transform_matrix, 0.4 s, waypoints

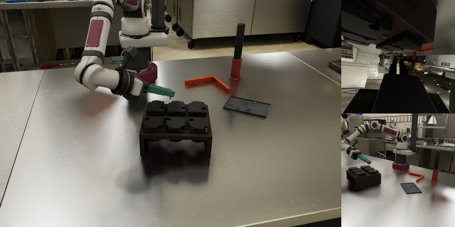R 424 41 132, -29 86 -43, -94 -35 -6, 7. Camera 1201 -133 531, -84 19 -51, 22 98 1
matrix: 0.201 -0.936 -0.290 0.424 -0.381 -0.347 0.857 0.041 -0.902 -0.062 -0.426 0.132; gripper: 0.007

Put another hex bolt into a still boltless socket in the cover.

matrix: 0.080 -0.975 -0.206 0.437 -0.331 -0.221 0.917 0.011 -0.940 -0.006 -0.340 0.116
